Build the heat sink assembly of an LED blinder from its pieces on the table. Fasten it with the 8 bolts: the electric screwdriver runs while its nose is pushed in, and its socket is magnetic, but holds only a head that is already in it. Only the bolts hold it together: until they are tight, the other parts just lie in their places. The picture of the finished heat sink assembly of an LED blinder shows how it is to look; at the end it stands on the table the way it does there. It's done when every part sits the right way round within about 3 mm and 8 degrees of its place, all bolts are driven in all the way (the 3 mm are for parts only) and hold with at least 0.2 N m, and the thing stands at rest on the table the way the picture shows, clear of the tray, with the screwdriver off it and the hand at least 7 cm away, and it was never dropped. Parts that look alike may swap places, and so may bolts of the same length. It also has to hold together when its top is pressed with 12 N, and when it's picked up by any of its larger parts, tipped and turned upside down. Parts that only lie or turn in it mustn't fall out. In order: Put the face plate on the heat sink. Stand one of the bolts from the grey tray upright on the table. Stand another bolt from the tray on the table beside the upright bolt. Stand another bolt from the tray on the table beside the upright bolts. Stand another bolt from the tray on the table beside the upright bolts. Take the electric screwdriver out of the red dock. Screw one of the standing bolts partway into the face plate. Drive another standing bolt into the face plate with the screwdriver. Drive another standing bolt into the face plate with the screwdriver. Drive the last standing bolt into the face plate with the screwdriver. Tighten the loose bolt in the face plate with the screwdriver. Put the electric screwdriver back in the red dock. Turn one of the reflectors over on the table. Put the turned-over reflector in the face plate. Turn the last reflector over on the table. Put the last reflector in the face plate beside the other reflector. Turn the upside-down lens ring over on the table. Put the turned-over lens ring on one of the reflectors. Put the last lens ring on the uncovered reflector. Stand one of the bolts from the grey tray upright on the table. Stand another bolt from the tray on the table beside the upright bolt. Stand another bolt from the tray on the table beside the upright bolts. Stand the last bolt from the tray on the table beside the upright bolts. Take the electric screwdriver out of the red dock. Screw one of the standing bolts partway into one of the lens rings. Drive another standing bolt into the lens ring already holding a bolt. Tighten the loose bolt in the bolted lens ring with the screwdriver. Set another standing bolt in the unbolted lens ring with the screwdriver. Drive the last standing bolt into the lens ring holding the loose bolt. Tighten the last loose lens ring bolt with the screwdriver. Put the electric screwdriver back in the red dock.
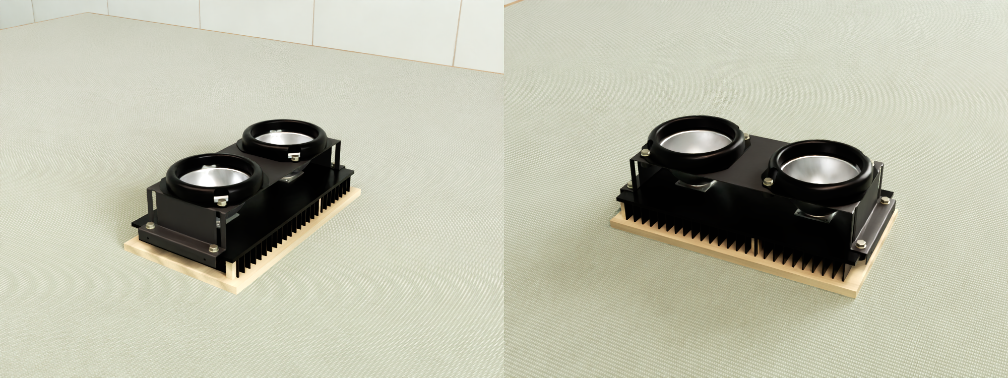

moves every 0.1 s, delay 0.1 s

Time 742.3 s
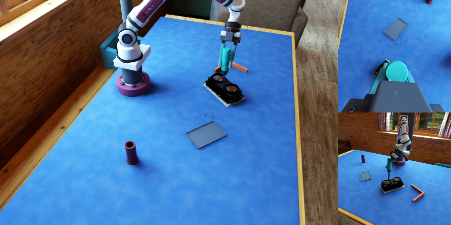C545 R566663479488586450409511540033

R492501502499501494500
R491501503499500494500
R492502503499500495500
R492502502500501495500
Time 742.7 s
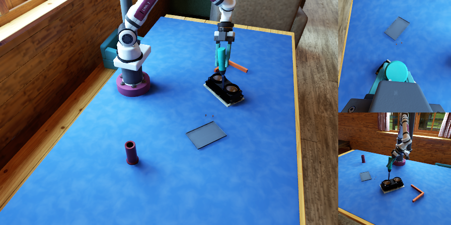C545 R562664480497585448411521539033

R492502502500501495500
R492502502499500495500
R492502502499500495500
R493502502500500496500
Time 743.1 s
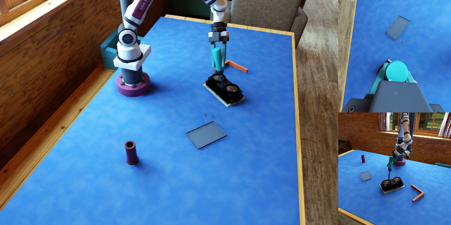C545 R559665481506584446413531539033

R494502502500500497500
R495502502500500498500
R496502501501500499500
R497502501
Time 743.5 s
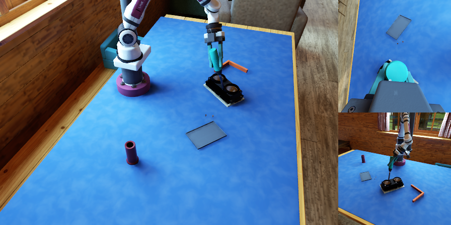C545 R558665481511583445415537539033

R498501501501500501500
hold
hold
hold
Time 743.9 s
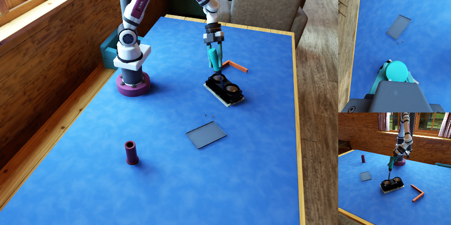C545 R558665481511583445416537539033

R498500501
R498499501
R498498501
R499497501
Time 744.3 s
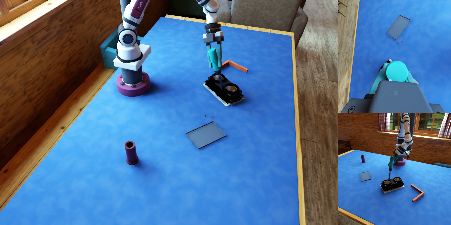C545 R557665481510583445415536539033

R499496500
R499495499
R498495498
R497497497
